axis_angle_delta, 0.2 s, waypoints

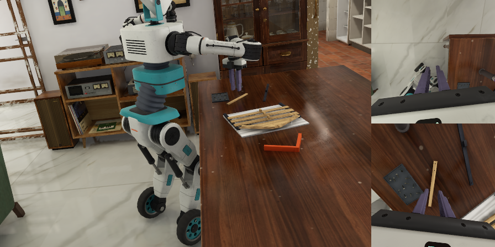R 374 -247 69, 0 0 -100, 8 -100 0, 31. L 377 241 265, 0 0 -100, 81 -58 0, 20. Base. Camera -1053 -1538 663, 58 72 -37, 74 -66 -13

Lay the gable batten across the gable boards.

right position: -0.2 0.2 -2.1
left position: 0.0 0.0 0.0
base: 0.0 0.0 0.0
